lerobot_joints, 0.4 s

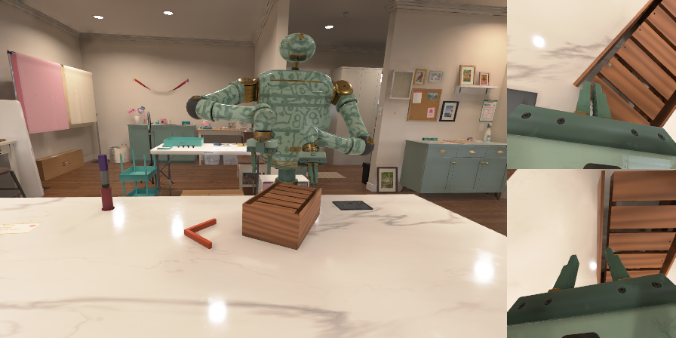R joints 71 48 -83 116 104 -105 -60, 399 -201 187, 0 0 -100, 34 94 0, 48. L joints 41 15 -75 113 52 -123 118, 396 14 141, 51 -1 -86, -4 -100 -1, 6. Torso joints 390. Base. Camera 1358 -336 417, -97 11 -23, 10 99 2
{"right_j1.pos": 70.7, "right_j2.pos": 48.0, "right_j3.pos": -82.9, "right_j4.pos": 115.7, "right_j5.pos": 104.2, "right_j6.pos": -105.3, "right_j7.pos": -59.8, "right_grip.pos": 43, "left_j1.pos": 41.1, "left_j2.pos": 15.0, "left_j3.pos": -74.9, "left_j4.pos": 113.1, "left_j5.pos": 51.9, "left_j6.pos": -123.5, "left_j7.pos": 117.7, "left_grip.pos": 6, "t1.pos": 389.8, "forward.pos": 0.0, "left.pos": 0.0, "turn_left.pos": 0.0}

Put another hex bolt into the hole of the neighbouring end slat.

{"right_j1.pos": 70.7, "right_j2.pos": 48.1, "right_j3.pos": -82.9, "right_j4.pos": 115.7, "right_j5.pos": 104.2, "right_j6.pos": -105.3, "right_j7.pos": -59.8, "right_grip.pos": 43, "left_j1.pos": 40.9, "left_j2.pos": 14.1, "left_j3.pos": -75.4, "left_j4.pos": 112.2, "left_j5.pos": 51.6, "left_j6.pos": -125.3, "left_j7.pos": 118.1, "left_grip.pos": 0, "t1.pos": 389.8, "forward.pos": -0.1, "left.pos": 0.2, "turn_left.pos": 0.0}
